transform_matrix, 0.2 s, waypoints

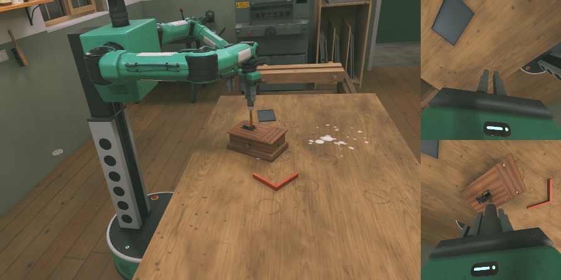R 578 44 264, 0 0 -100, 65 -76 0, 35. L 432 384 181, 0 0 -100, -77 -64 0, 12. Base. Camera 738 -1306 801, -23 85 -48, 97 21 -10
right matrix: 0.764 0.645 0.002 0.578 0.645 -0.764 0.003 0.044 0.003 -0.001 -1.000 0.264; gripper: 0.035
left matrix: 0.644 -0.765 0.003 0.432 -0.765 -0.644 -0.002 0.384 0.003 -0.001 -1.000 0.181; gripper: 0.012
base: 0.000 0.000 0.000

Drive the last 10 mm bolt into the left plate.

right matrix: 0.762 0.647 0.006 0.578 0.647 -0.762 0.007 0.043 0.009 -0.002 -1.000 0.258; gripper: 0.025
left matrix: 0.644 -0.765 0.002 0.433 -0.765 -0.644 -0.002 0.383 0.003 0.000 -1.000 0.181
base: 0.000 0.001 0.000
